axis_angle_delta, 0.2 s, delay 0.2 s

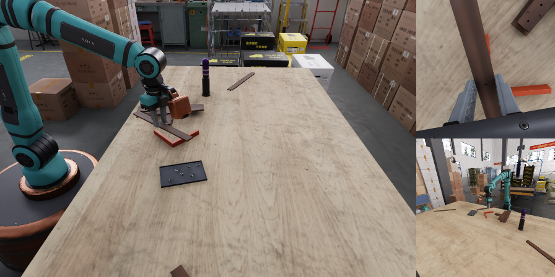R 652 -179 86, 0 -1 -100, 74 67 0, 28. Base. Camera 731 -994 572, 10 81 -58, 99 -13 -1

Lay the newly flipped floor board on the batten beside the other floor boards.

position: 2.1 9.9 -0.9; rotation: 0.02 0.00 1.00 33.8; gripper: 2.5
